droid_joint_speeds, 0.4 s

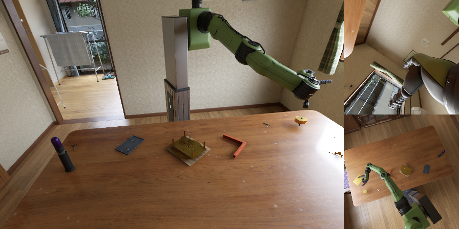R joints -14 71 32 97 -23, 369 -635 1117, 100 -2 0, 2 100 0, 71, tips 15 -12 123, 16 105 123, 6 44 74, -10 40 66. Torso joints 811. Base. Camera -534 -1196 1440, 26 82 -51, 94 -33 -6

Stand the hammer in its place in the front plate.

[0.03, -0.02, -0.28, 0.19, 0.01, 0.26, 0.000, 0.000, 0.000, 0.000, 0.000, 0.000, 0.000, 0.000, 0.000, 0.000, 0.000, 0.000, 0.000, 0.002, 0.000, 0.028]
